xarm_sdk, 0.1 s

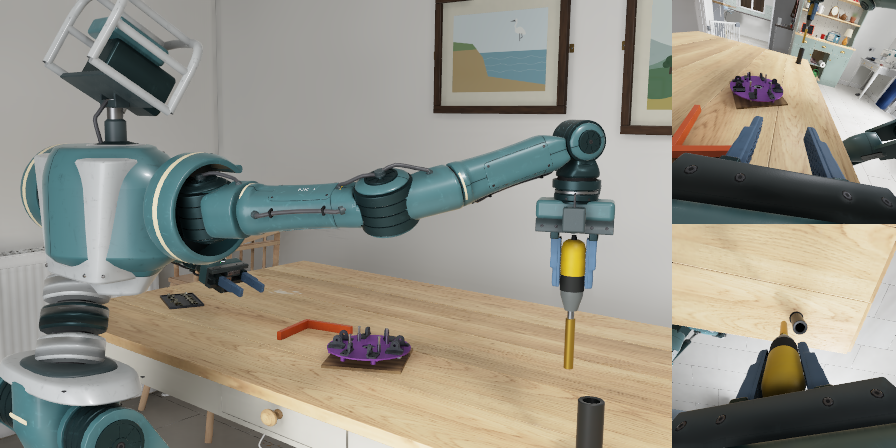R 371 -704 285, 0 0 -100, 41 -91 0, 36. L 448 136 125, 0 -97 -26, -100 0 1, 54. Base. Camera -740 -1251 543, 72 68 -14, 68 -73 0
right.set_servo_cartesian([370.6, -703.6, 285.3, -179.9, 0.1, 24.0])
right.set_gripper_position(279)
left.set_servo_cartesian([448.1, 135.5, 124.6, 178.6, -75.0, -88.7])
left.set_gripper_position(418)
base.move(0.0, 0.0, 0.0)

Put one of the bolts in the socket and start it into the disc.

right.set_servo_cartesian([370.4, -702.9, 287.0, -180.0, 0.0, 24.0])
right.set_gripper_position(0)
left.set_servo_cartesian([448.0, 136.1, 124.6, 178.5, -75.0, -88.6])
base.move(7.9, 28.9, 0.0)
